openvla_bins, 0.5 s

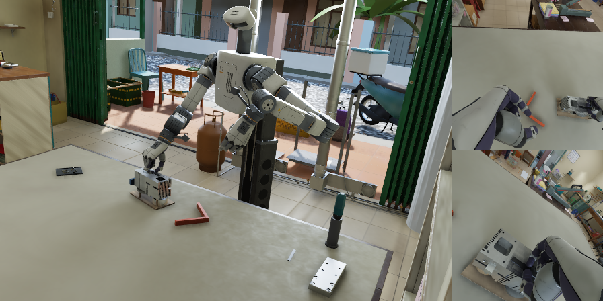R -302 98 1640, -11 94 31, -69 16 -71, 0, tips 18 37 105, 19 57 107, 7 45 64, -10 43 58, -22 42 52. L -11 -21 1441, -47 47 75, 37 -66 65, 9, tips 15 -29 125, 15 -64 125, 6 -43 74, -10 -40 66, -21 -39 60. Base. Camera 778, 9 -94 -34

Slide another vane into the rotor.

128 120 125 128 128 128 1 128 129 128 128 127 127 128 128 127 128 128 127 128 128 128 128 128 128 128 128 128 25 128 128 128 128 128 128 128 128 128 128 128 128 128 128 128 128 128 128
